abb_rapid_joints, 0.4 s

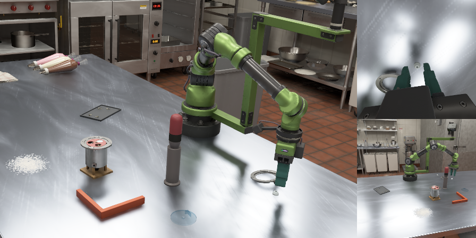R joints -52 52 45 81 -59 74 -41, 96 497 52, 0 0 -100, 84 55 0, 30. Camera 1037 1230 657, -57 -74 -36, -81 59 6
MoveAbsJ [-51.7,51.7,44.5,81.1,-58.8,73.9,-41.1], vmax, fine, tool0;
g_MoveTo 29.8;

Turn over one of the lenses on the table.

MoveAbsJ [-50.8,51.8,44.5,82.8,-58.8,72.2,-40.4], vmax, fine, tool0;
g_MoveTo 24.8;
